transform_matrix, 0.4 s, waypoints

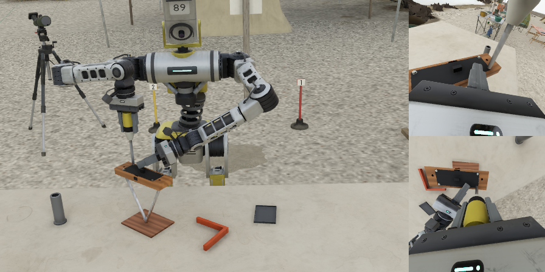R 414 -162 345, 0 0 -100, -33 -94 -1, 38. L 438 -131 218, 30 -91 -30, -95 -31 -1, 0. Base. Camera 1914 204 922, -92 -7 -38, -5 100 -4
right matrix: 0.945 -0.328 0.003 0.414 -0.328 -0.945 0.005 -0.162 0.001 -0.005 -1.000 0.345; gripper: 0.038
left matrix: 0.079 -0.951 0.298 0.438 -0.287 -0.308 -0.907 -0.131 0.955 -0.014 -0.298 0.218; gripper: 0.000
base: 0.000 0.000 0.000

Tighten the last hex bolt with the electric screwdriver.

right matrix: 0.944 -0.329 -0.002 0.414 -0.329 -0.944 0.005 -0.162 -0.003 -0.005 -1.000 0.339; gripper: 0.028
left matrix: 0.086 -0.952 0.293 0.437 -0.298 -0.305 -0.905 -0.130 0.951 -0.010 -0.310 0.214
